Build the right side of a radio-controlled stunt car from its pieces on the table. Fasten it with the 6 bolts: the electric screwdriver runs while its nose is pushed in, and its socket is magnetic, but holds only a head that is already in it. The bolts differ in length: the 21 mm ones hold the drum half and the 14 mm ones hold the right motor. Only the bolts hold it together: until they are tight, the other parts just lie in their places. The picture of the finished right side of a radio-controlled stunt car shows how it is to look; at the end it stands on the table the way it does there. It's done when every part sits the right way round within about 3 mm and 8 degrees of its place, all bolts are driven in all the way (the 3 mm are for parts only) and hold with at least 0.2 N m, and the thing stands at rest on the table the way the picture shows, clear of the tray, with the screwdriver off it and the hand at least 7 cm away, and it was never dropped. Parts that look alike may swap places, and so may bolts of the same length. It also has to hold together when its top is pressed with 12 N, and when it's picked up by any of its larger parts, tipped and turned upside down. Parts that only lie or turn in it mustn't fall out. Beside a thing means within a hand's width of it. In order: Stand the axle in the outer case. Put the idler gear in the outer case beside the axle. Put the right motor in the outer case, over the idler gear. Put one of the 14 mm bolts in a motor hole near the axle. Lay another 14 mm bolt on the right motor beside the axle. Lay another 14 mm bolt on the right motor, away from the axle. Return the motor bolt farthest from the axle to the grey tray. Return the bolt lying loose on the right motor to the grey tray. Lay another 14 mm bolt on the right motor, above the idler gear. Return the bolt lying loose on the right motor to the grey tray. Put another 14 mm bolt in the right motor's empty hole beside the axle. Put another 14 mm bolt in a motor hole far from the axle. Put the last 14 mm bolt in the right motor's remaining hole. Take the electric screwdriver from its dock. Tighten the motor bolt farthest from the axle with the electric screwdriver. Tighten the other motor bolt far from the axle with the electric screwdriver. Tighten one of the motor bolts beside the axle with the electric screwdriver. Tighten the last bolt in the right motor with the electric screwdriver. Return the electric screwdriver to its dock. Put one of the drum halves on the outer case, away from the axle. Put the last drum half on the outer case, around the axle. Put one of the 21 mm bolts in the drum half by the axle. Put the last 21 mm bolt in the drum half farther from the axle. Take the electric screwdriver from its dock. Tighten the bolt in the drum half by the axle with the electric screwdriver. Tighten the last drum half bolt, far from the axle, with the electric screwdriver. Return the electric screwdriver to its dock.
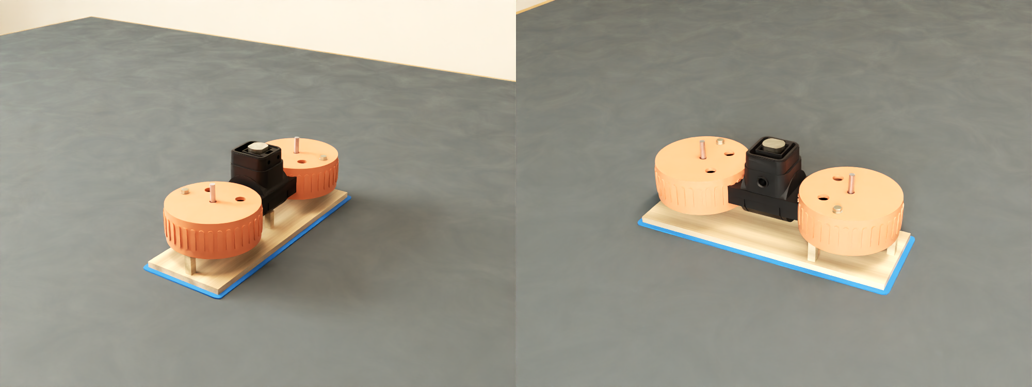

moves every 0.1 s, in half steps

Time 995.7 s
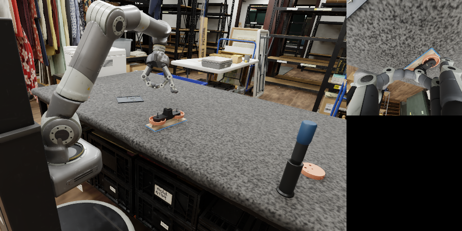C524 R481574505494593465598499480000t500489658i530602674m500508660r470594676e444502441

R527496480489542503500
R526498482491544504500e533518507
R524496481491544504500
R525500479490544506500
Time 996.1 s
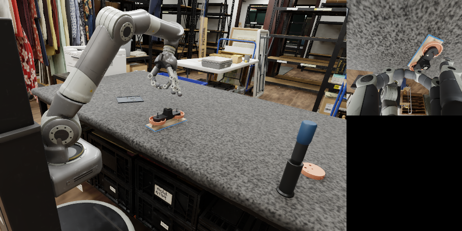C524 R487573501479590463586499449000t500489658i530602674m500508660r470594676e451506443

R523502479492544507500
R526506478493544508500
R528506479493544508500
R525510479492544510500
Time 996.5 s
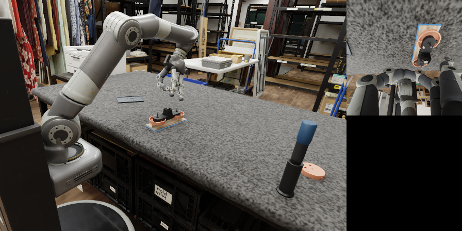C524 R492574497462587468563499423000t500489658i530602674m500508660r470594676e457509442

R523510479495544509500
R524512477497544510500
R524512477497544510500e525510475
R524512477497544510500
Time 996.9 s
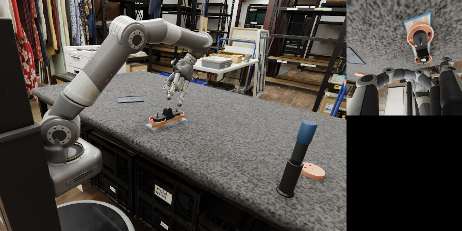C524 R497576492446582481534500406000t500489658i530602674m500508660r470594676e462511439

R524512477499544511500
R525512479499544511500
R524512477499544511500
R522512476501544510500
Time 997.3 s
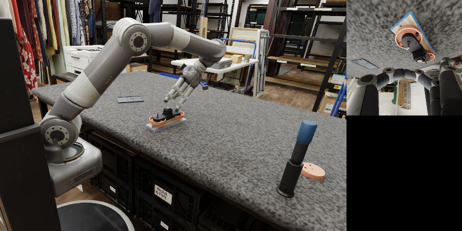C524 R502578488436577500500500400000t500489658i530601674m500508660r470594676e465512433

R523512474502544508500
R524514477502544508500
R523514479504542509500
R520518479505538507500
